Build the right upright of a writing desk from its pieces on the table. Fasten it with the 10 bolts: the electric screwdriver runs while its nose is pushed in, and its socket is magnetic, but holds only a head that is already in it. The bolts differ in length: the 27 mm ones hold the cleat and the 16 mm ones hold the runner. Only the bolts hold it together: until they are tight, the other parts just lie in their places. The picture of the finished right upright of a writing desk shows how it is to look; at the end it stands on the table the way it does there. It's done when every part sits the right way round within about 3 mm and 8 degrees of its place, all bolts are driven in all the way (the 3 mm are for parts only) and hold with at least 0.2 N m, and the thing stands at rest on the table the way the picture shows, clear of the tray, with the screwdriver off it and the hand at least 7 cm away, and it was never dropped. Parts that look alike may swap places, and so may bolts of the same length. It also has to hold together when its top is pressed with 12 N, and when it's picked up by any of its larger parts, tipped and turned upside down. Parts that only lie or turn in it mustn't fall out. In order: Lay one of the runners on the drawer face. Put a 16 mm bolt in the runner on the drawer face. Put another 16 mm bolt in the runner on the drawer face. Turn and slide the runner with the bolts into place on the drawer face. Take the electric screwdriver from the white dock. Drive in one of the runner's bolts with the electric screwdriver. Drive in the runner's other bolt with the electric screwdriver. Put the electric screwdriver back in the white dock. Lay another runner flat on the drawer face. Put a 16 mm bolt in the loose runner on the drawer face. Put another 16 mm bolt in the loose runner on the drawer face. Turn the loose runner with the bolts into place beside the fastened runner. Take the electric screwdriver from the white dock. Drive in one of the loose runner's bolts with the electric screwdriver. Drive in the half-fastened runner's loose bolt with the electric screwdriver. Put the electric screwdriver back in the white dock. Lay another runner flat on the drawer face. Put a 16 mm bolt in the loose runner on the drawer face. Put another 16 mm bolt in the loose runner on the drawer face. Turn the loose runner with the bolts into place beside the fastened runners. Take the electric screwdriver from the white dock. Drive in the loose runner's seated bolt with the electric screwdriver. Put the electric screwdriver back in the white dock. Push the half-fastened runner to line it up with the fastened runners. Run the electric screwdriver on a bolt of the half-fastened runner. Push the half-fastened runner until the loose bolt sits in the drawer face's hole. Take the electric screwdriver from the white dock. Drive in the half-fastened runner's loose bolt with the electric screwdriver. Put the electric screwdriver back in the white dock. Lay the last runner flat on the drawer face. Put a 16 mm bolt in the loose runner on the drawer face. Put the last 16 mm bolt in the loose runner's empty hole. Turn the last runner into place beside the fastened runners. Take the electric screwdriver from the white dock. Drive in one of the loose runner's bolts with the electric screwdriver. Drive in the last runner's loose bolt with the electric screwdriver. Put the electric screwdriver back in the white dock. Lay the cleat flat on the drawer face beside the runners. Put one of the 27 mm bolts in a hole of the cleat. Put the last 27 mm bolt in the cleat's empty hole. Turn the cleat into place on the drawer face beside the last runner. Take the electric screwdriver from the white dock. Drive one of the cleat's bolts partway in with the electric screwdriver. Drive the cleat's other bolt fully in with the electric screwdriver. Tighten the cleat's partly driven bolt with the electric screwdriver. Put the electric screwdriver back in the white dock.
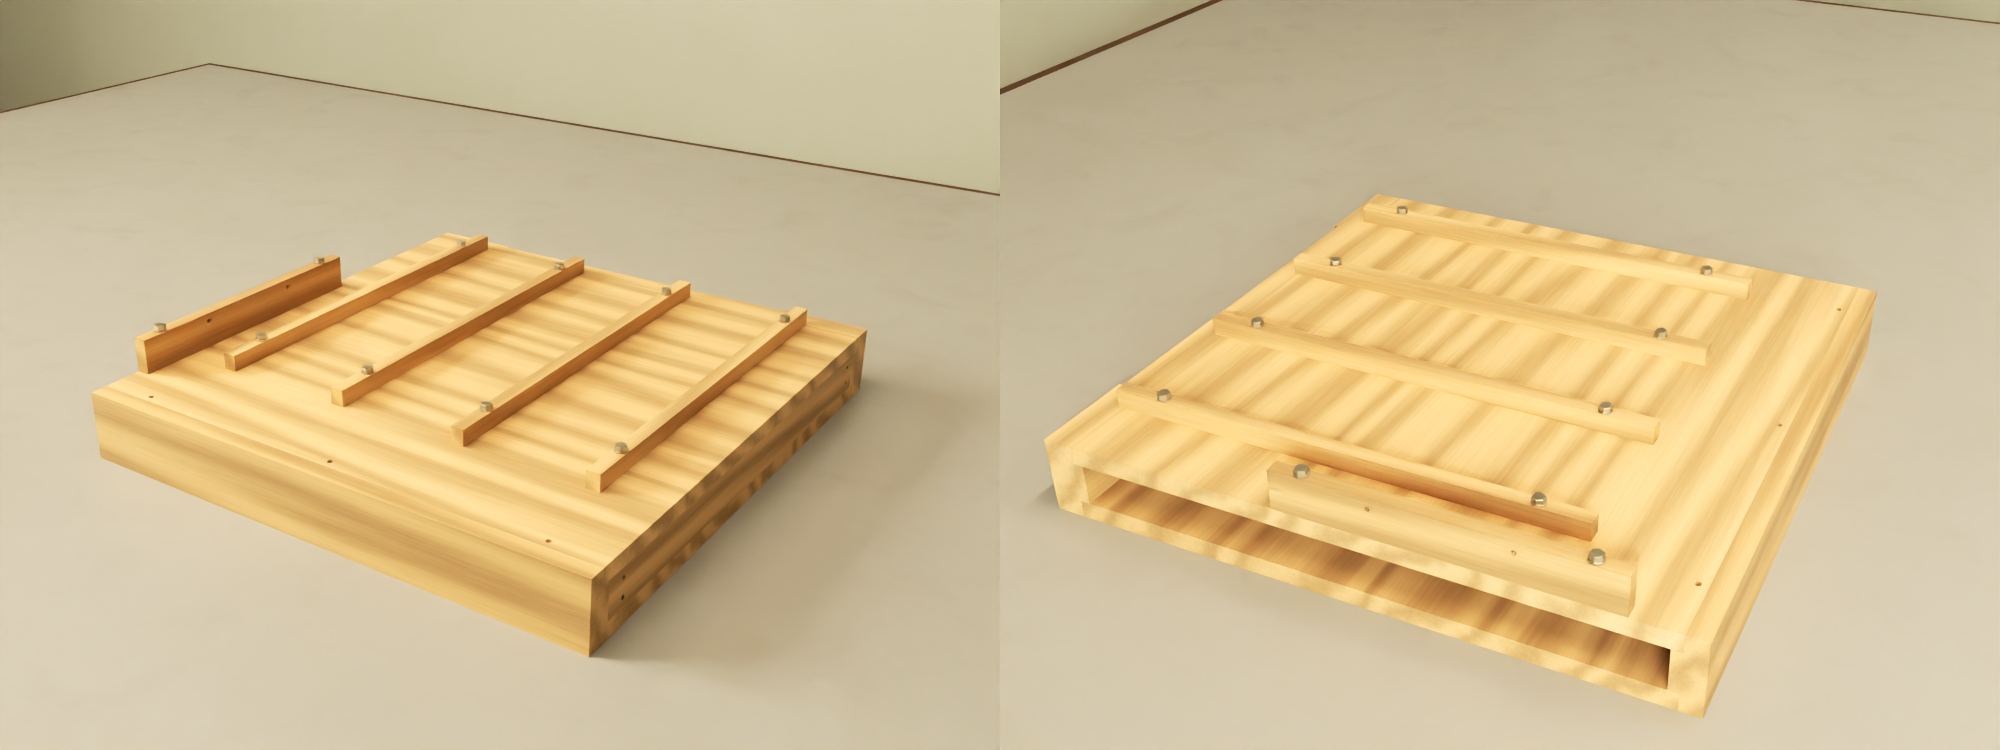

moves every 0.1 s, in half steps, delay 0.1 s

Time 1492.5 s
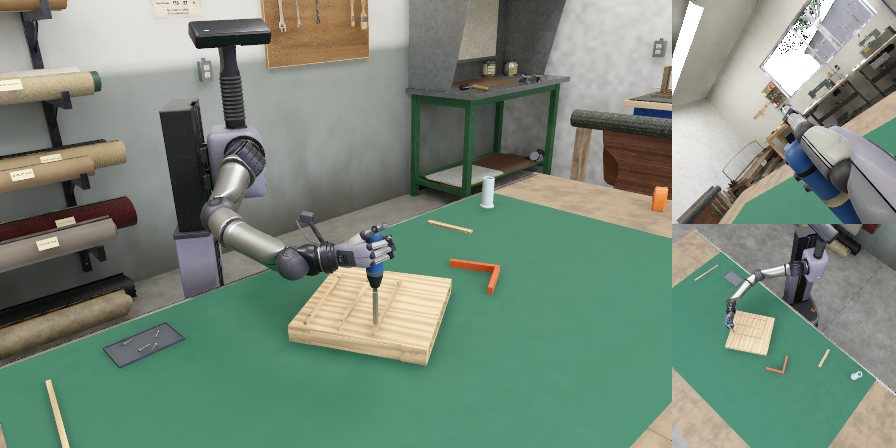C522 R524604495582485555555492417000t557579566i519551580m504545578r490544576e427609547

hold
hold
hold
hold
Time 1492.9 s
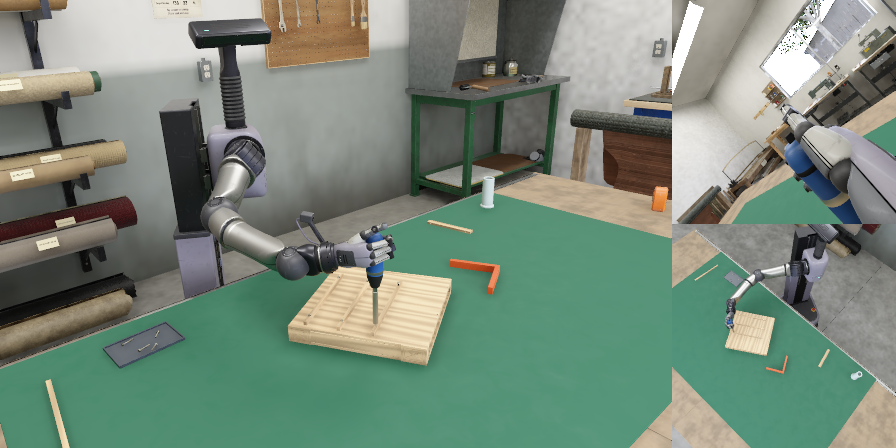C522 R524604495582485555555492417000t557579566i519551580m504545578r490544576e427609547

R500506500
hold
hold
hold
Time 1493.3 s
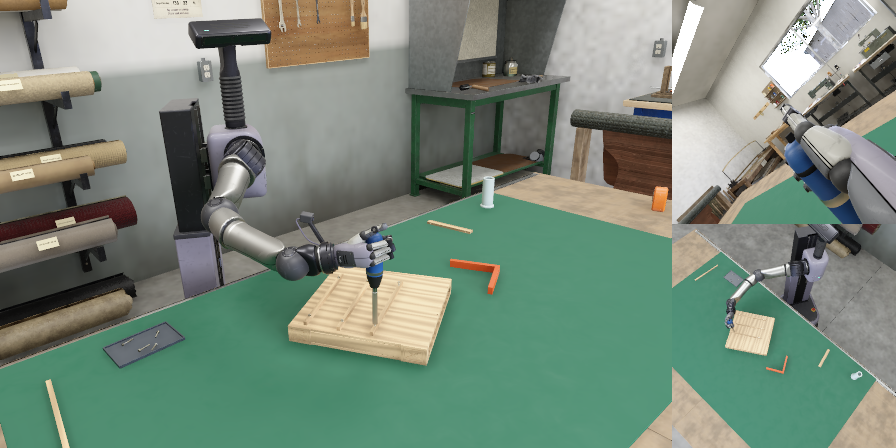C522 R524604495582485555555492417000t557579566i519551580m504545578r490544576e427609547

hold
hold
hold
hold
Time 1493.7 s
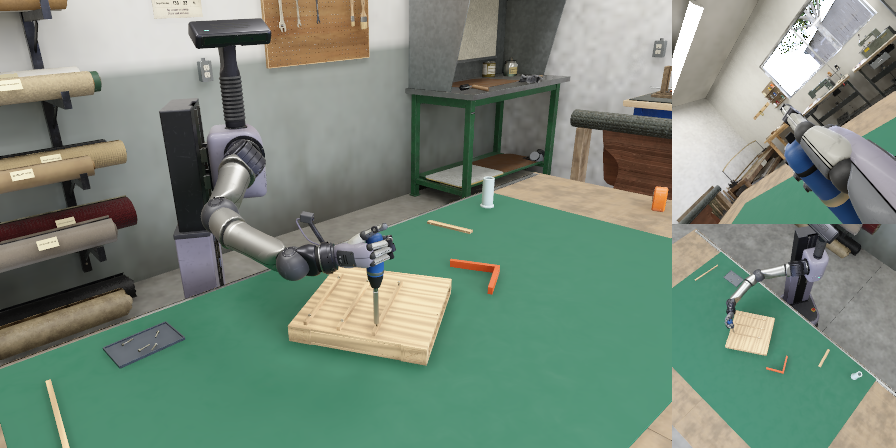C522 R524604495582485555555492417000t557579566i519551580m504545578r490544576e427609547

hold
hold
hold
hold
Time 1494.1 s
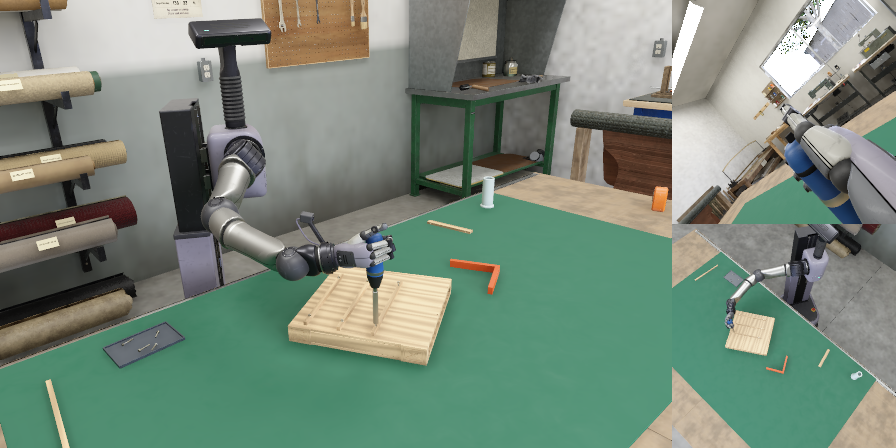C522 R524604495582485555555492417000t557579566i519551580m504545578r490544576e427609547

hold
hold
hold
hold
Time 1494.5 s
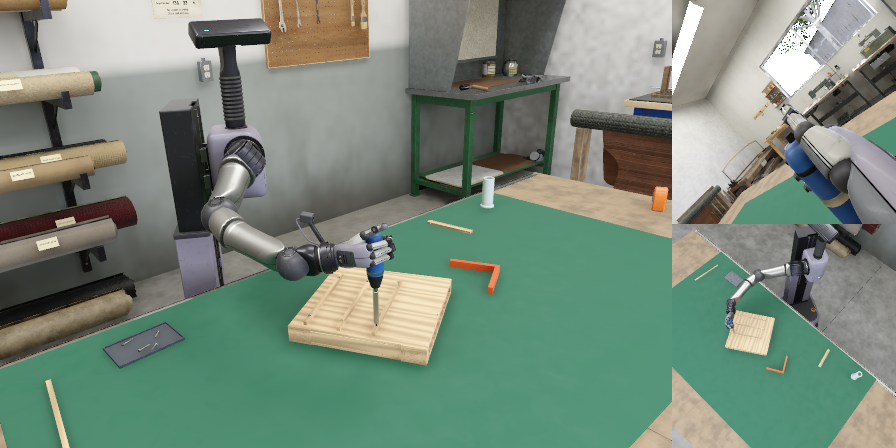C522 R524604495582485555555492417000t557579566i519551580m504545578r490544576e427609547

hold
hold
hold
hold
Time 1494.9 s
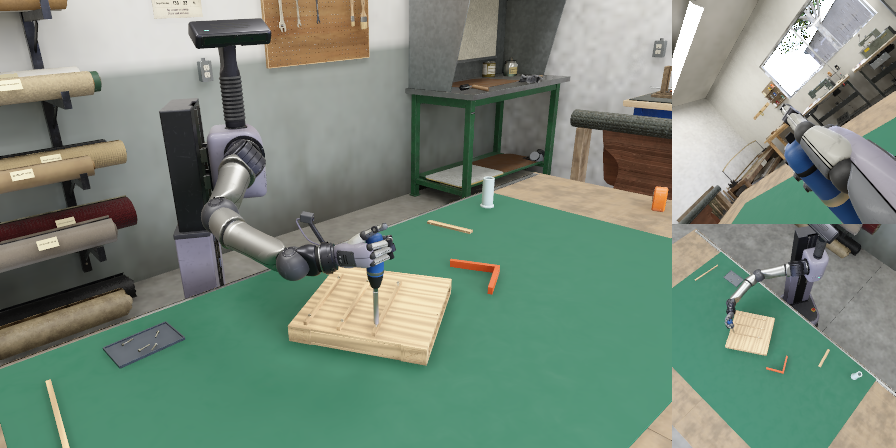C522 R524604495582485555555492417000t557579566i519551580m504545578r490544575e427609547

hold
hold
hold
hold
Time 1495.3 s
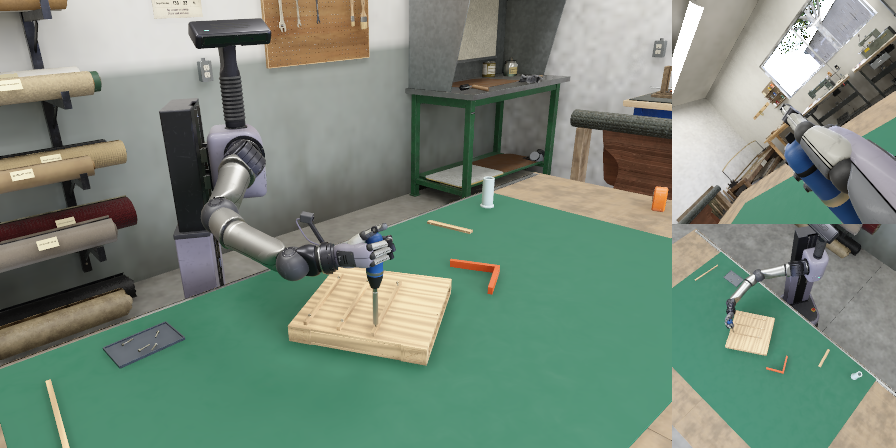C522 R524604495582486555555492417000t557579566i519551580m504545578r490544575e427609547

hold
hold
hold
hold
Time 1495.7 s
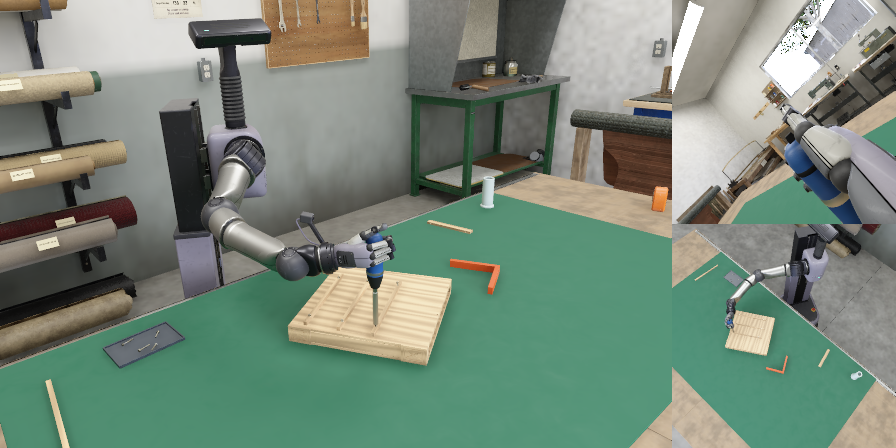C522 R524604495582486555555492417000t557579566i519551580m504545578r490544575e427609547

hold
R499500502
R499496502
R499492502
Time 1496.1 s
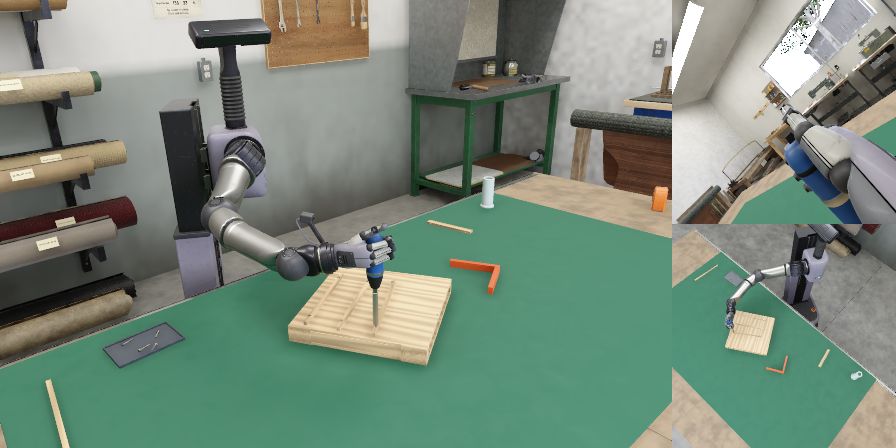C522 R524604495582486555555492417000t557579566i519551580m504545578r490544575e427609547

R499488502
hold
hold
R500490504r500499498
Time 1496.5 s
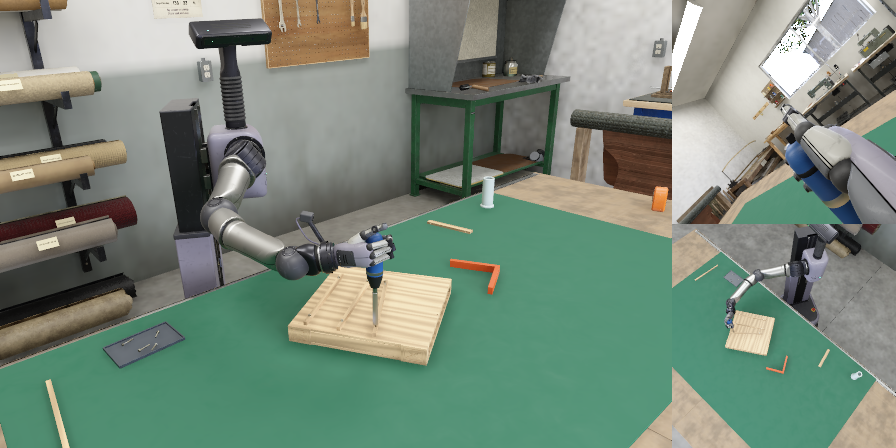C522 R524604494582485555555493416000t556579566i519551580m504545578r490544575e427609547

hold
hold
Rm500499497r500499498
hold
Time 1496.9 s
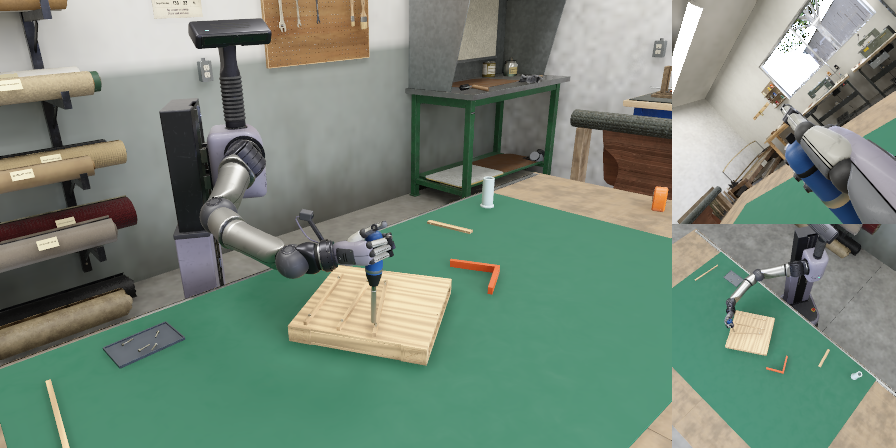C522 R524603495582485555555493416000t556579566i519551580m504545577r490543575e427609547

hold
Rr500499498
hold
hold
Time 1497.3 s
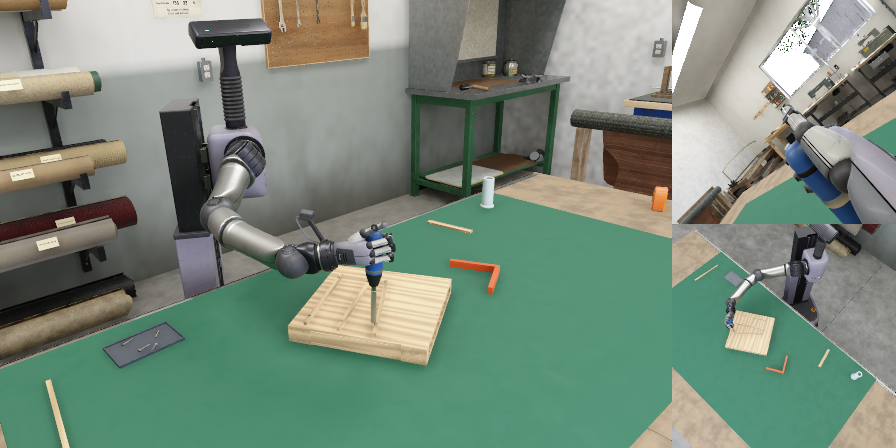C522 R524603495582485555555493416000t556579566i519551580m504545577r490543575e427609547

hold
Rm500499497
Rr500499498
Ri500498498
hold
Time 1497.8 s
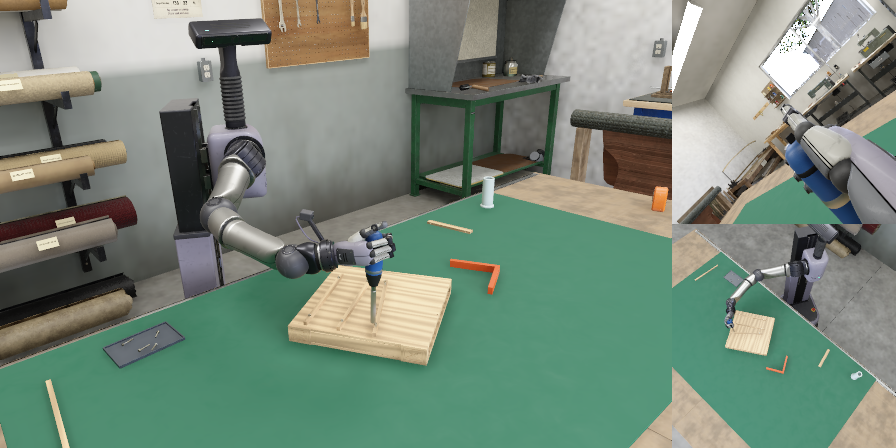C522 R524603495582485555555493416000t556579566i519551580m504545577r490542575e427609547

hold
Rm500499497
Rr500499498
hold
hold
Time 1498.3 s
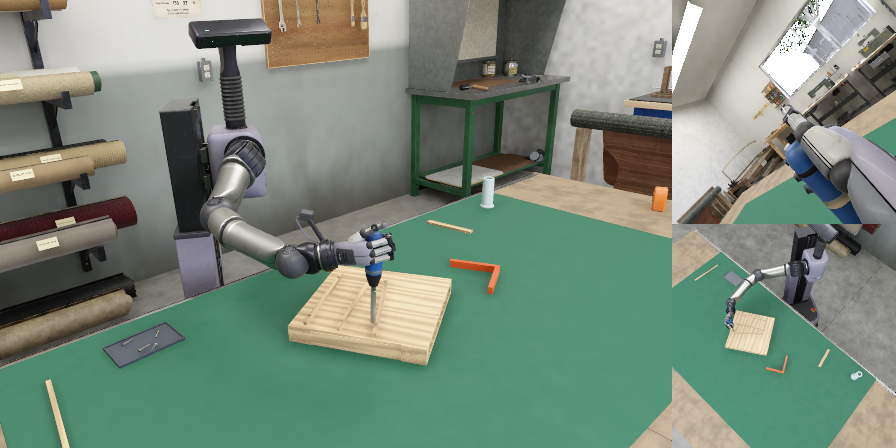C522 R524603495582485555555493416000t556579566i519551579m504544577r490542575e427609547

hold
Rm500499497
hold
hold
Rr500499498
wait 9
R501498503497500498500
R503500504497500494500
hold
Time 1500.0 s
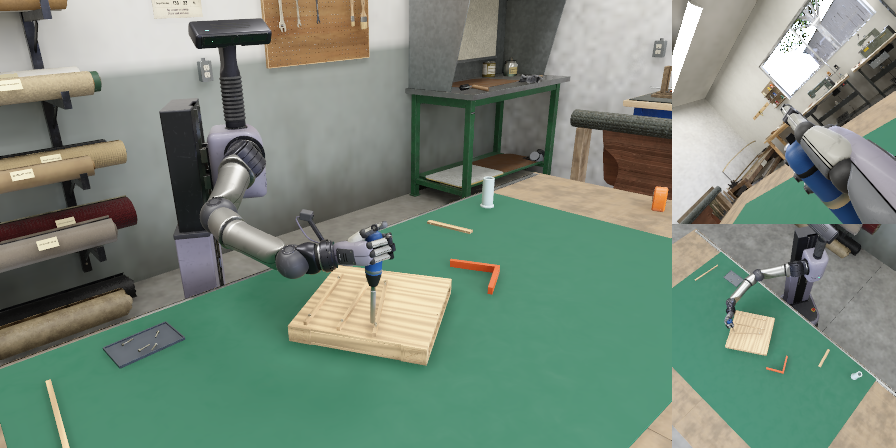C522 R524603495582485555555493417000t556579566i519551579m504544577r490542574e427609547

hold
Rr500499498
Rm500499497
hold
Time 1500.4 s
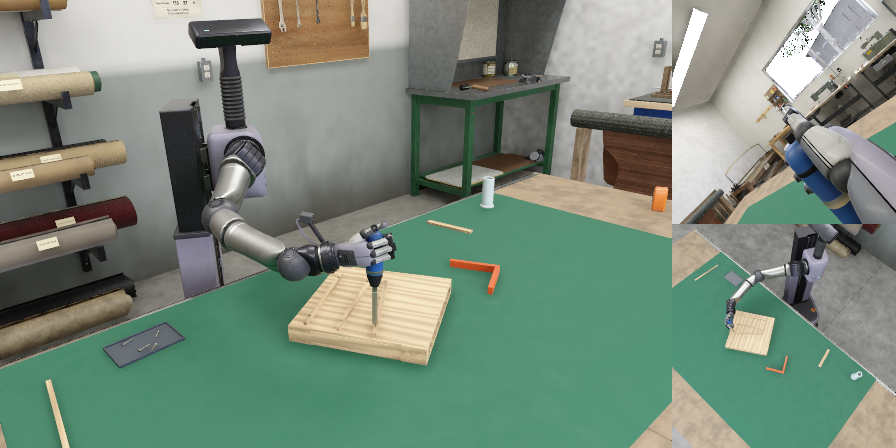C522 R524603495582483555554490417000t556579566i519551580m504544577r490542574e428610547

hold
hold
hold
hold
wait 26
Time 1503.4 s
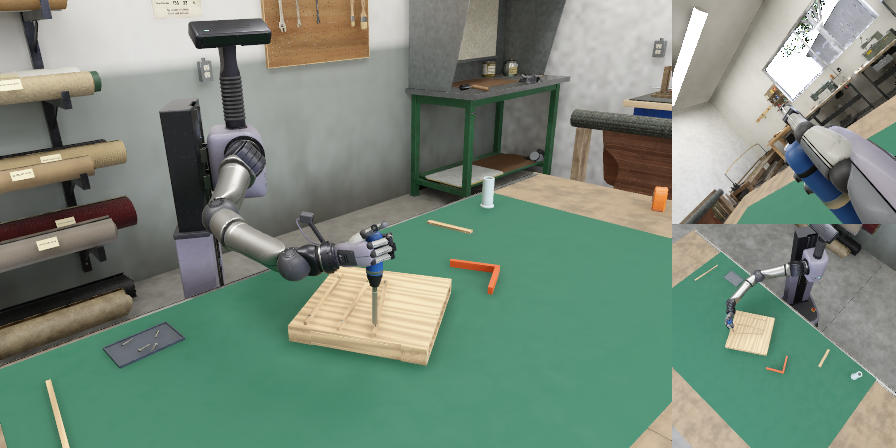C522 R524603495582484555554490417000t556579566i519551580m504544577r490542574e428610547

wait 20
R499498502499500497500
R498496503
R498496503500500496500
Rr500499498
